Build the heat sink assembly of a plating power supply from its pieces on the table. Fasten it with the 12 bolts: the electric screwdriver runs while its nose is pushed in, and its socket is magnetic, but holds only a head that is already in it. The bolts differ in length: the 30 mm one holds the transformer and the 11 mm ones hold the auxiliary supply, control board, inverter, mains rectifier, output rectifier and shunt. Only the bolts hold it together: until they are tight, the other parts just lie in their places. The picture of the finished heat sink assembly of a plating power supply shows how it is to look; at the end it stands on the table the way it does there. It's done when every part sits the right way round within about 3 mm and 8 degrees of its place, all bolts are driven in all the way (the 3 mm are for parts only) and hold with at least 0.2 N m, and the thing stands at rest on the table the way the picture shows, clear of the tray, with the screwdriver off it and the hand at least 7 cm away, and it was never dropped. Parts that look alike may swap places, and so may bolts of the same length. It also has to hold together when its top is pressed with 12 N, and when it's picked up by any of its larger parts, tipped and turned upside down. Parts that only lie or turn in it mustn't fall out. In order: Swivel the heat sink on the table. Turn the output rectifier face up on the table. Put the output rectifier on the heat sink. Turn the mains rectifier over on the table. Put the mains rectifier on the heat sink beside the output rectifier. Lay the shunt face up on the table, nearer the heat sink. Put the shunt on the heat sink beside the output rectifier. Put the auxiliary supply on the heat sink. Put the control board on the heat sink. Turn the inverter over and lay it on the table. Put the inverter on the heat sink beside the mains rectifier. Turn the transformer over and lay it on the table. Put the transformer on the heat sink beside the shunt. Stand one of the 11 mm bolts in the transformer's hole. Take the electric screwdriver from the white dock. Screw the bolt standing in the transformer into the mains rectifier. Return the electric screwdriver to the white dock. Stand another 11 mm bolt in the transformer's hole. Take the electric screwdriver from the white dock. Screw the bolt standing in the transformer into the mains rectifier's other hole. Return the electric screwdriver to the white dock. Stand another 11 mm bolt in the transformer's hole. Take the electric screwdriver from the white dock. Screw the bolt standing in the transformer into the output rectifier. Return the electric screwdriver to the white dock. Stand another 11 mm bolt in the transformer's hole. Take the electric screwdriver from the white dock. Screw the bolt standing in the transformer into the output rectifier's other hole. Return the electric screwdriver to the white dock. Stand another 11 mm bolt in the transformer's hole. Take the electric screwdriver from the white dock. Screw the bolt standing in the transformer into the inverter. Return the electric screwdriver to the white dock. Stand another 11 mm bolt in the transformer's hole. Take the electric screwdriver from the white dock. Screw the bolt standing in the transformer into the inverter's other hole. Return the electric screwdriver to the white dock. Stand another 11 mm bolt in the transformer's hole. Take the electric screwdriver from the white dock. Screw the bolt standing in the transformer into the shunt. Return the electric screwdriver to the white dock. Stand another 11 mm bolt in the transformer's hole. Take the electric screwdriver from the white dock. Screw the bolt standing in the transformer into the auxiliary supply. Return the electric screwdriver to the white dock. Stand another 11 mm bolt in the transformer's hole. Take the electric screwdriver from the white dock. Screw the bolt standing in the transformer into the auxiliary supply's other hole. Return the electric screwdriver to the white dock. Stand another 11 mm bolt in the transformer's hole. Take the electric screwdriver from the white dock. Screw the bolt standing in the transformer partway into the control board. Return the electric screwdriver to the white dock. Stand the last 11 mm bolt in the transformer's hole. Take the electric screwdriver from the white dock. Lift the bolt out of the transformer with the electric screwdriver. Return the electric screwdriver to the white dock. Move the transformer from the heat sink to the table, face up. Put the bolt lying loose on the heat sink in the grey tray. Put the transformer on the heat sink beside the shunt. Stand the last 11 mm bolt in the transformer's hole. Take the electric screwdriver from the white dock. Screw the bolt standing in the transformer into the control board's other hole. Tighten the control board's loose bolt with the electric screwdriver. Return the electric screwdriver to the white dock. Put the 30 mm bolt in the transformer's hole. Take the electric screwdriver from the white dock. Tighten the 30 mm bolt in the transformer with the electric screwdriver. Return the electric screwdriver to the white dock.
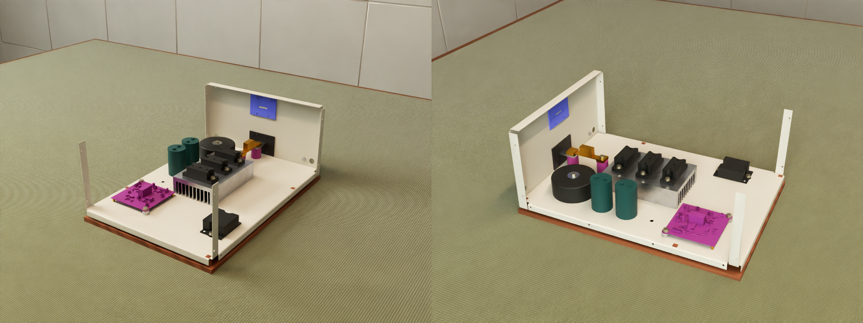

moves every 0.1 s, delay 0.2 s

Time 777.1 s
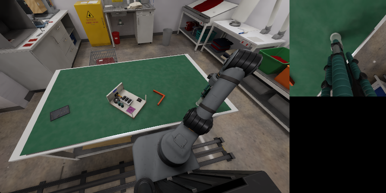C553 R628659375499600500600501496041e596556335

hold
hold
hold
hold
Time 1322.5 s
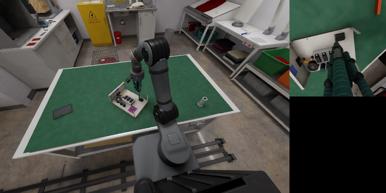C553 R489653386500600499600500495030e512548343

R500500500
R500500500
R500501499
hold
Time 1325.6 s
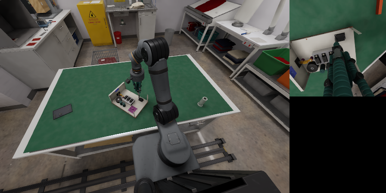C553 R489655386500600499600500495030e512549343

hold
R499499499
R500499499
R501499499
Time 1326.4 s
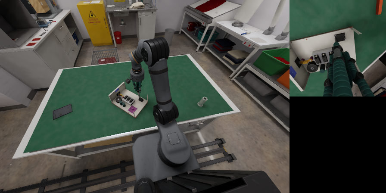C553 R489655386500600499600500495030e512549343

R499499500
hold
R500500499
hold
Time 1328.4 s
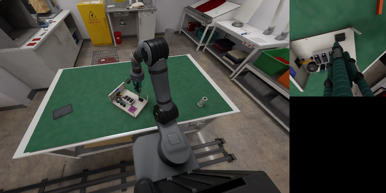C553 R489655387500600499600500495030e511549344

hold
R500503500
hold
hold
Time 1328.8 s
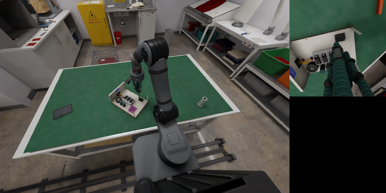C553 R489656387500600499600500495030e511549344

R500503500
hold
R500503500
R500503500
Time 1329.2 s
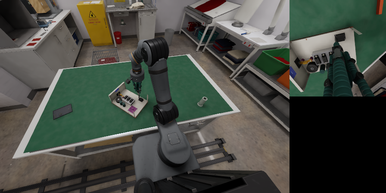C553 R489656387500600499600500495030e511549344

hold
R500504500
hold
hold
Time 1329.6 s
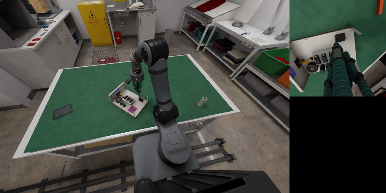C553 R489656387500600499600500495030e511549344

R500502500
R500503500
hold
hold
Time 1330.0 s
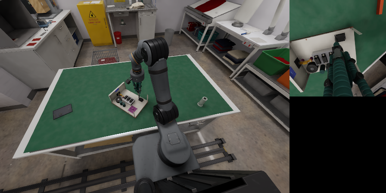C553 R489656387500600499600500495030e511549344

hold
hold
R500503500
hold
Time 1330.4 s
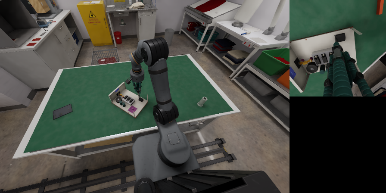C553 R489656387500600499600500495030e511549344

R500504500
hold
hold
hold
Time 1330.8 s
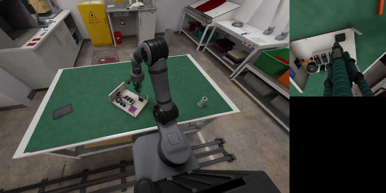C553 R489657387500600499600500495030e511549344

hold
hold
hold
R500503500
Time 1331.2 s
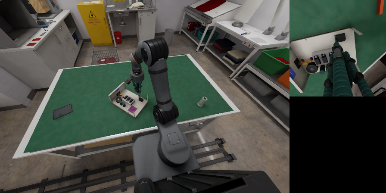C553 R489657387500600499600500495030e511549344

hold
hold
R500503500
hold
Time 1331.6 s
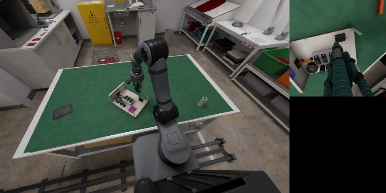C553 R489657386500600499600500495030e511549345

hold
Re495500500
hold
hold
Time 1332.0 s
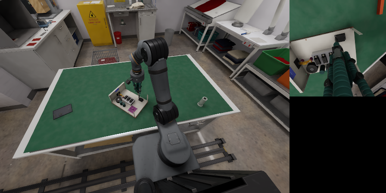C553 R489657387500600499600500495030e511549344

hold
hold
hold
hold
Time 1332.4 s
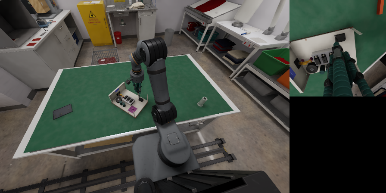C553 R489657387500600499600500495030e510549344

R500501500
R500498500
R500494500
R500487500
R500475500
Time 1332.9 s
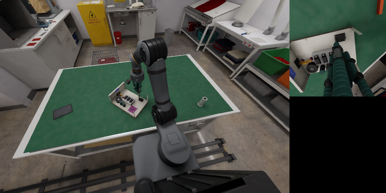C553 R489656386500600499600500495030e510549344

R500466500
R500459500
R501455500
R503454499
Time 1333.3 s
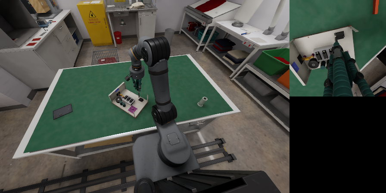C553 R489647386500600499600500495030e512547340

R508458499
R519468498
R531480497
R542490496
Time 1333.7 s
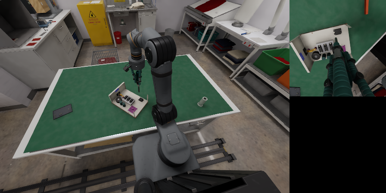C553 R490627386500600499600500495030e516544334

R549497495
R551499495
R551500495
R550500496
